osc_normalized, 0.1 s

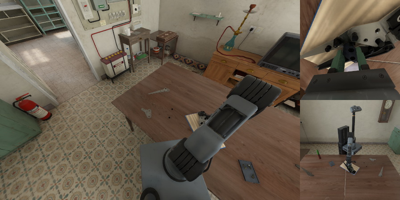R 272 -333 48, 0 1 -100, 86 -51 -1, 33. Base. Camera 15 156 779, 61 -8 -78, -13 -99 0

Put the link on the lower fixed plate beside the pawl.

[0.000, 0.000, -0.013, 0.000, 0.000, 0.000, 1.00, 0.000, 0.000, 0.000]
